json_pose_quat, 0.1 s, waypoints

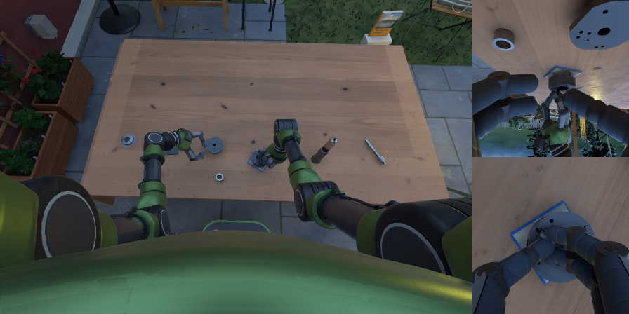R 456 -108 67, 4 44 -90, 81 51 29, 0, tips 0 -5 143, 12 5 146, -12 3 145. L 473 151 122, -9 -68 -73, 98 -18 5, 22, tips 0 20 129, 12 -19 130, -12 -18 131. Base. Camera 89 2 1045, 36 1 -93, 3 -100 0
{"right": {"position": [0.456, -0.108, 0.067], "rotation": [0.086, -0.449, -0.864, -0.211], "gripper": 0.000, "thumb": [0.000, -0.005, 0.143], "index": [0.012, 0.005, 0.146], "middle": [-0.012, 0.003, 0.145]}, "left": {"position": [0.473, 0.151, 0.122], "rotation": [0.253, 0.721, 0.587, -0.266], "gripper": 0.022, "thumb": [0.000, 0.020, 0.129], "index": [0.012, -0.019, 0.130], "middle": [-0.012, -0.018, 0.131]}, "base": [0.000, 0.000, 0.000]}

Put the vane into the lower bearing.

{"right": {"position": [0.455, -0.109, 0.064], "thumb": [0.000, 0.001, 0.141], "index": [0.012, -0.003, 0.142], "middle": [-0.012, -0.001, 0.143]}, "left": {"position": [0.473, 0.152, 0.121], "rotation": [0.251, 0.721, 0.591, -0.262], "gripper": 0.021, "middle": [-0.012, -0.018, 0.130]}, "base": [0.000, 0.001, 0.000]}
